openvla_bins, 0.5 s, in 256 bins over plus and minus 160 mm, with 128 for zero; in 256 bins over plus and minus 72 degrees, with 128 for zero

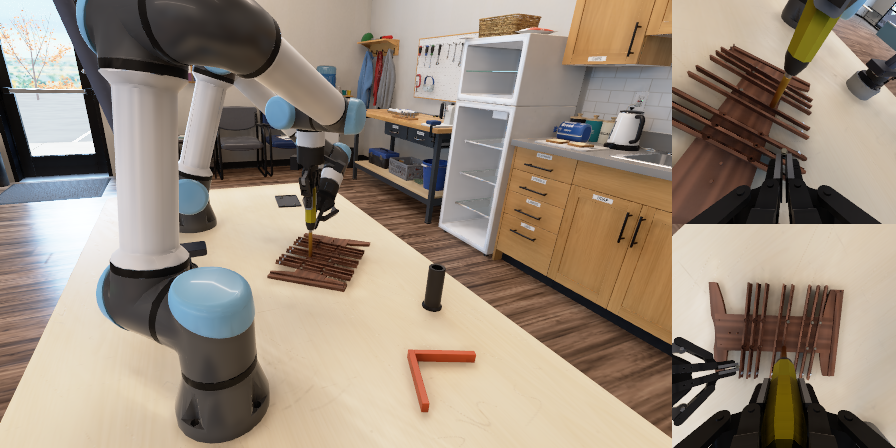R -71 -70 1052, -2 93 36, -25 34 -91, 29. L -70 -5 1203, -31 87 -38, -92 -38 -11, 3. Camera 521, 3 -93 -37

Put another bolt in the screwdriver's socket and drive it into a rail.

128 128 128 128 128 128 56 151 160 71 105 157 109 9
